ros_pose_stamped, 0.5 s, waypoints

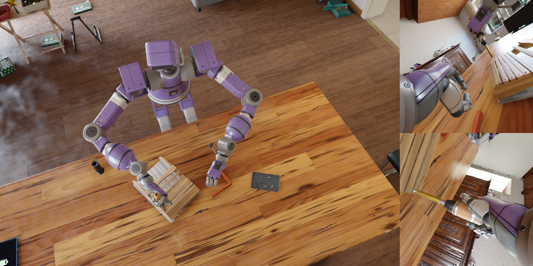R 672 -275 975, 85 -39 -36, 41 91 -3, 0, tips 65 96 79, 21 32 77, 5 28 62, -11 28 55. L 588 11 866, 32 -32 -89, -63 63 -45, 2, tips 18 -34 107, 18 -60 108, 7 -43 74, -10 -40 66. Base. Camera 1222 -160 2397, -52 12 -84, 34 94 -7
right_pose: {position: {x: 0.6722, y: -0.2752, z: 0.9748}, orientation: {x: 0.166, y: 0.808, z: -0.130, w: 0.550}}
right_gripper: {position: 0.0000}
right_thumb: {thumb_x: 0.0650, thumb_y: 0.0961, thumb_z: 0.0787}
right_index: {index_x: 0.0209, index_y: 0.0322, index_z: 0.0769}
right_middle: {middle_x: 0.0054, middle_y: 0.0280, middle_z: 0.0622}
right_ring: {ring_x: -0.0113, ring_y: 0.0276, ring_z: 0.0551}
left_pose: {position: {x: 0.5884, y: 0.0108, z: 0.8658}, orientation: {x: -0.375, y: 0.898, z: -0.215, w: 0.089}}
left_gripper: {position: 0.0022}
left_thumb: {thumb_x: 0.0179, thumb_y: -0.0344, thumb_z: 0.1068}
left_index: {index_x: 0.0183, index_y: -0.0598, index_z: 0.1079}
left_middle: {middle_x: 0.0067, middle_y: -0.0432, middle_z: 0.0740}
left_ring: {ring_x: -0.0099, ring_y: -0.0399, ring_z: 0.0659}
base: {forward: 0.0000, left: 0.0000, turn_left: 0.000}

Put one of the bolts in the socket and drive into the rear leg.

right_pose: {position: {x: 0.6716, y: -0.2754, z: 0.9813}, orientation: {x: 0.167, y: 0.809, z: -0.129, w: 0.548}}
right_thumb: {thumb_x: 0.0644, thumb_y: 0.0955, thumb_z: 0.0799}
right_index: {index_x: 0.0217, index_y: 0.0325, index_z: 0.0713}
right_middle: {middle_x: 0.0057, middle_y: 0.0302, middle_z: 0.0591}
right_ring: {ring_x: -0.0114, ring_y: 0.0307, ring_z: 0.0509}
left_pose: {position: {x: 0.5884, y: 0.0107, z: 0.8658}, orientation: {x: -0.375, y: 0.897, z: -0.215, w: 0.089}}
left_gripper: {position: 0.0020}
left_thumb: {thumb_x: 0.0180, thumb_y: -0.0349, thumb_z: 0.1065}
left_index: {index_x: 0.0183, index_y: -0.0592, index_z: 0.1080}
left_middle: {middle_x: 0.0067, middle_y: -0.0433, middle_z: 0.0741}
left_ring: {ring_x: -0.0099, ring_y: -0.0399, ring_z: 0.0657}
